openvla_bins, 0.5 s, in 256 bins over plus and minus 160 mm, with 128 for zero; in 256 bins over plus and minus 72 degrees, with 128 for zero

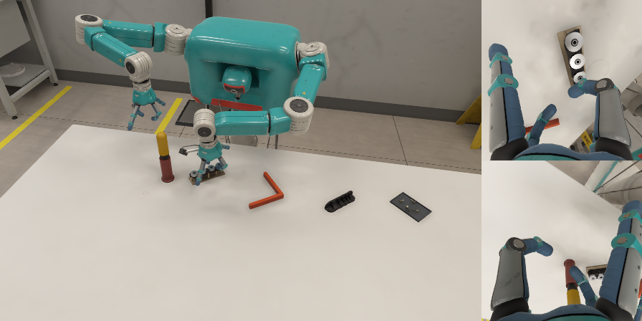R -347 -158 1297, -2 77 64, 89 31 -34, 38, tips 0 -26 111, 96 0 109, 0 26 111, -96 0 108. L -96 20 1224, 6 62 78, -84 -39 38, 28, tips 0 21 110, 91 0 113, 0 -21 110, -91 0 113. Base. Camera 1649, 2 -77 -64

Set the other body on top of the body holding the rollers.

128 128 128 128 128 128 76 128 128 128 128 128 128 128 128 128 128 128 128 213 138 115 125 133 139 44 128 126 128 126 128 129 128 130 128 133 128 132 128 128 128
